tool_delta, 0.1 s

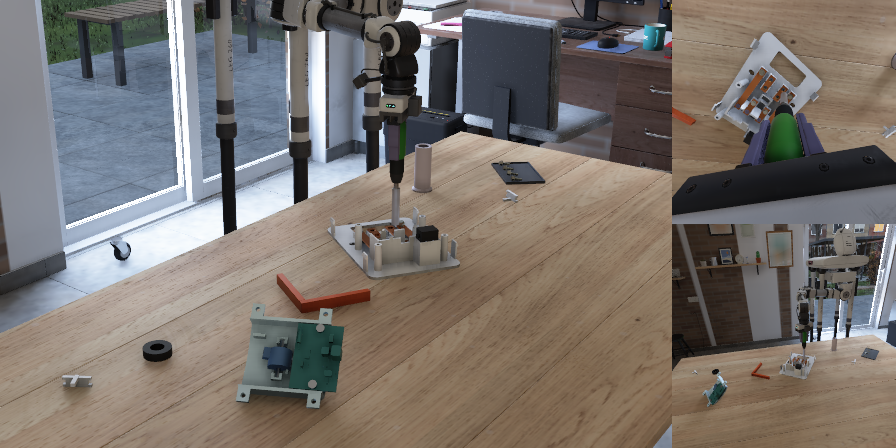R 122 590 1855, 0 100 0, 31 0 95, 35. Base. Camera 779, 0 37 93, 100 0 0

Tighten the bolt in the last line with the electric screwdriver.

R499503501500500500490 B500500500
